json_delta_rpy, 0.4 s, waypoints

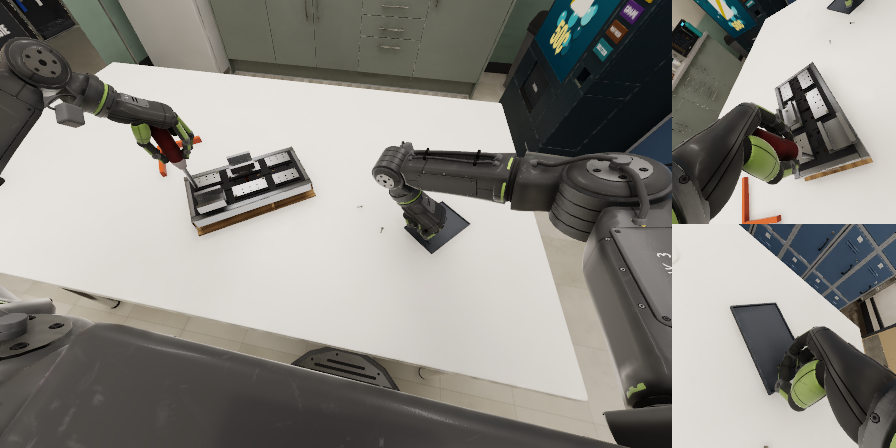R 481 -119 12, 0 1 -100, -10 -100 -1, 0, tips 18 41 105, 19 54 107, 7 45 63, -10 43 56, -22 42 51. L 458 456 176, 0 3 -100, -70 71 2, 27, tips 15 -21 124, 24 -62 125, 7 -64 126, -10 -43 56, -22 -42 51. Base. Head 12 56. Camera 92 17 556, 55 11 -83, 21 -98 0

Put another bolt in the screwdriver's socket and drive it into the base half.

{"right": {"position": {"x": -0.1, "y": -0.1, "z": 0.1}, "thumb": {"thumb_x": 0.0, "thumb_y": 2.4, "thumb_z": -1.5}, "index": {"index_x": 0.6, "index_y": -3.8, "index_z": -2.3}, "middle": {"middle_x": 0.0, "middle_y": 0.0, "middle_z": -0.1}, "ring": {"ring_x": -0.1, "ring_y": 0.1, "ring_z": -0.4}, "little": {"little_x": 0.3, "little_y": 0.0, "little_z": 0.1}}, "left": {"position": {"x": -0.6, "y": 0.7, "z": -3.5}, "rotation": {"roll": 0.3, "pitch": 0.1, "yaw": 0.0}, "grip": 0.43, "thumb": {"thumb_x": -0.4, "thumb_y": 4.9, "thumb_z": 0.1}, "index": {"index_x": -1.0, "index_y": -11.2, "index_z": 0.1}, "middle": {"middle_x": -0.4, "middle_y": -8.8, "middle_z": 0.1}, "ring": {"ring_x": 0.0, "ring_y": 4.1, "ring_z": 5.0}, "little": {"little_x": 0.0, "little_y": 1.0, "little_z": 3.0}}, "base": {"forward": 0.0, "left": -0.1, "turn_left": 0.0}}
